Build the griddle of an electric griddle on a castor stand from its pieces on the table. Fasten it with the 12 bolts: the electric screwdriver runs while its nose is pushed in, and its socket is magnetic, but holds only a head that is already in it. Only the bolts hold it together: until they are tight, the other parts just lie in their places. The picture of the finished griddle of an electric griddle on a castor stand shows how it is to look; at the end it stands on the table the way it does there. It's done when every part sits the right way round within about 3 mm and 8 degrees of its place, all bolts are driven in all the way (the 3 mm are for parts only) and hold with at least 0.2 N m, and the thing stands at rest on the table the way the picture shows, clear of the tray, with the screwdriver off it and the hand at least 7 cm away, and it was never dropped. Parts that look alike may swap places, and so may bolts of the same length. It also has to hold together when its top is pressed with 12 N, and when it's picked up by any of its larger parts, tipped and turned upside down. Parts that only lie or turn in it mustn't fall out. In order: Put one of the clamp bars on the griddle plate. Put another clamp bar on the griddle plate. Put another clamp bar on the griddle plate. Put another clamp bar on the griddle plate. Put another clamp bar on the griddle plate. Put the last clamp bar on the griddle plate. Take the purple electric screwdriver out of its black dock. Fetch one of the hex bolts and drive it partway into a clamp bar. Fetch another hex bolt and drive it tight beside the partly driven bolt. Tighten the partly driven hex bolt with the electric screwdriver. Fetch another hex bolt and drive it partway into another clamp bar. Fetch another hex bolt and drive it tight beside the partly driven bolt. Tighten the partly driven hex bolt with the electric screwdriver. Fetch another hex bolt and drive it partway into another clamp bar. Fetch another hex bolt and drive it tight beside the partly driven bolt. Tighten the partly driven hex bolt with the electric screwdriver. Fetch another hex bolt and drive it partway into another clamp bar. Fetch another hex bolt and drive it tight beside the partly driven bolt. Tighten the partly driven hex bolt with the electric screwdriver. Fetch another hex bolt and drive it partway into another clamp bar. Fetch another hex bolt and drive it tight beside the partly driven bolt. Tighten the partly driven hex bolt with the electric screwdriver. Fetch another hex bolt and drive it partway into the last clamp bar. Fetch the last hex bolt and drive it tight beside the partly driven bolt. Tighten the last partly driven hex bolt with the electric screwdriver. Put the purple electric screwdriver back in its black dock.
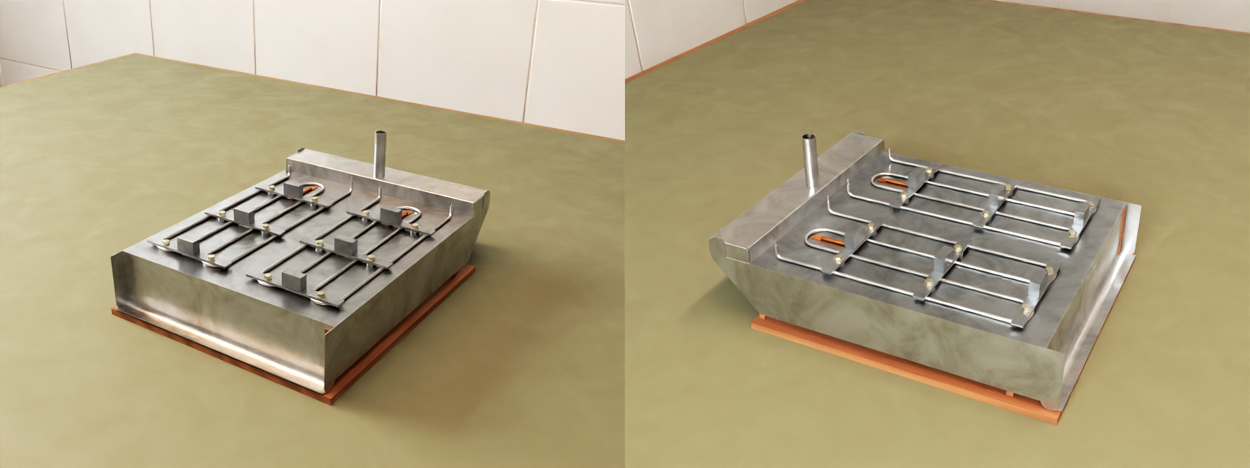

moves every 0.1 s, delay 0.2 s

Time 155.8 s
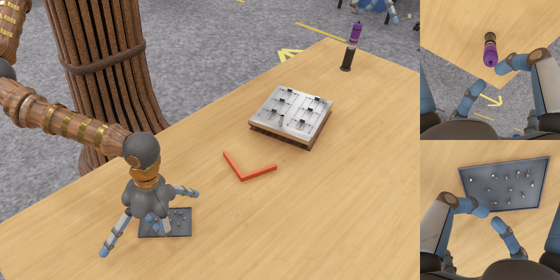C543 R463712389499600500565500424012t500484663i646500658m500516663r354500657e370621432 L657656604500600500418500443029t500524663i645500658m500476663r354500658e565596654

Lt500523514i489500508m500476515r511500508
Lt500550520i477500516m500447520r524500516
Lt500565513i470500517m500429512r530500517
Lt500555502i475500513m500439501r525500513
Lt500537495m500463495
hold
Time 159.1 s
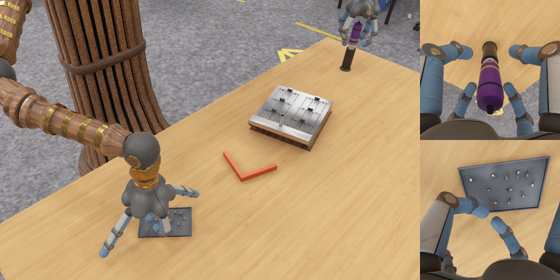C543 R463712389499600500565500424012t500484663i646500658m500516663r354500657e370622432 L656685605499600496418497443088t500556679i553500679m500448679r447500679e562611652

L499507500t500485496i481500493m500519493r519500493
L499504501t500504502i514500504m500486504r486500504
L498502500i521500507
L498501500
Lt500503501
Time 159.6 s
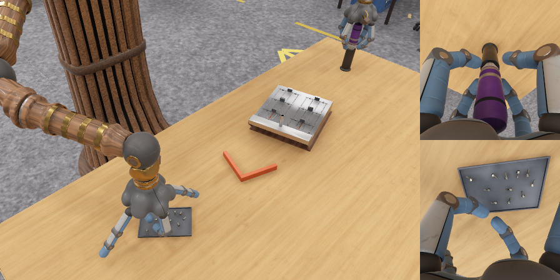C543 R463712389499600500565500424012t500484663i646500658m500516663r354500657e370622432 L656690605499600496418497443066t500546677i540500676m500461676r460500676e562613651

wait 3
Lt500497500i497500500m500503500r503500500
Lt500496500i495500500m500505500r505500500
Lt500496500r505500500
Lt500496500i495500500m500505500r505500500
Lt500496500i495500500m500504500r505500500
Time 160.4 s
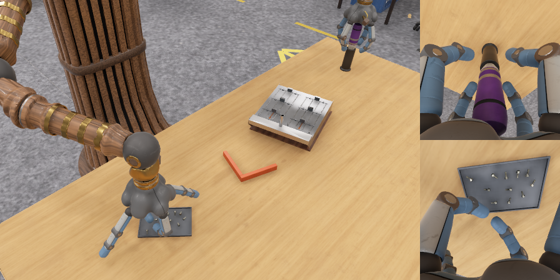C543 R463712389499600500565500424012t500484663i646500658m500516663r354500657e370622432 L656691605499600496418497443079t500549679i549500679m500451679r451500679e561613651

Lt500496500i495500500m500504500r505500500
Lt500496500i495500500m500504500r505500500
Lt500496500i495500500m500504500r505500500
Lt500496500i495500500m500504500r505500500
Lt500496500i495500500m500504500r505500500
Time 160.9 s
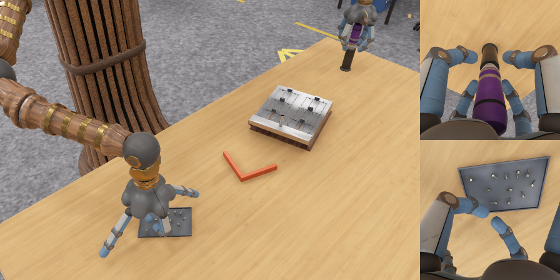C543 R463712389499600500565500424012t500484663i646500658m500516663r354500657e370622432 L656691605499600496418497443066t500543678i542500679m500457679r458500679e561613651

Lt500496500i495500500m500504500r505500500
Lt500496500i495500500m500504500r505500500
Lt500496500i495500500m500504500r505500500
Lt500496500i495500500m500505500r505500500
Lt500496500i495500500m500505500r505500500
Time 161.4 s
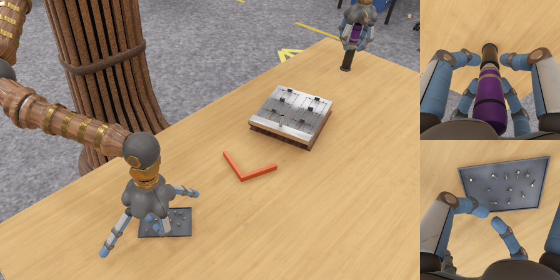C543 R463712389499600500565500424012t500484663i646500658m500516663r354500657e370622432 L656691605499600496418497443054t500536678i534500679m500463679r465500679e561613651

Lt500496500i495500500m500505500r505500500
Lt500496500i495500500m500505500r505500500
Lt500496500i495500500m500505500r505500500
Lt500496500i494500500m500505500r506500500
Lt500496501i499500500m500505500r506500500
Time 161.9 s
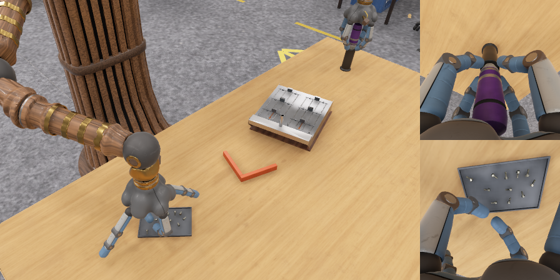C543 R463712389499600500565500424012t500484663i646500658m500516663r354500657e370622432 L656691605499600496418497443041t500530678i527500679m500470679r473500679e561613651

Lt500496500i500500499m500505500r506500499
Lt500495500m500505500r501500499
Lt500500499m500502500
Lt500497498i492500497m500505497r507500497
Lt500494497i489500496m500508496r511500496
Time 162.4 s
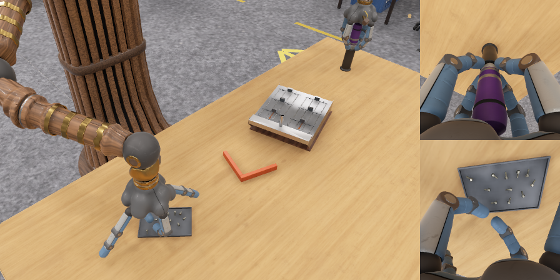C543 R463712389499600500565500424012t500484663i646500658m500516663r354500657e370622432 L656691605499600496418497443030t500525679i527500679m500476679r477500680e561613651

Li490500496m500507496
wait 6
L499496500
L498491500
L498482500
L498471500r509501495
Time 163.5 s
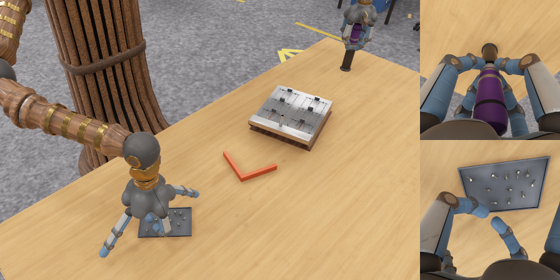C543 R463712389499600500565500424012t500484663i646500658m500516663r354500657e370622432 L656691605499600496418497443028t500525679i525500679m500477679r478500680e561613651

L498464500
L498461500e505481501
L498461500
L498461499
L494466494
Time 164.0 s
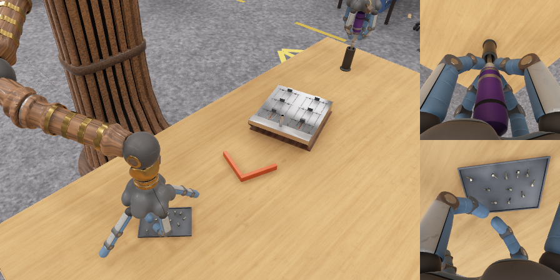C543 R463712389499600500565500424012t500484663i646500658m500516663r354500657e370622432 L656677605499600496418497443028t500525679i525500679m500477679r478500679e562608654

L488474486
L482485479i492501497e501497498
L478494474
L478503474i491501496
L482513480
